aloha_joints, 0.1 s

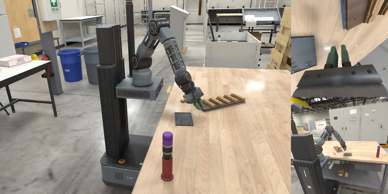R joints 42 34 113 71 21 -51, 473 -288 56, 54 -3 -84, 71 56 43, 13. Torso joints 432. Base. Camera 471 -1516 616, -23 89 -38, 97 24 -3
[0.734, 0.593, 1.965, 1.240, 0.360, -0.893, 0.14, 0.432, 0.000, 0.000, 0.000]

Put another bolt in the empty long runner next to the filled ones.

[0.825, 0.605, 1.976, 1.363, 0.438, -1.323, 0.14, 0.432, 0.000, 0.000, 0.001]
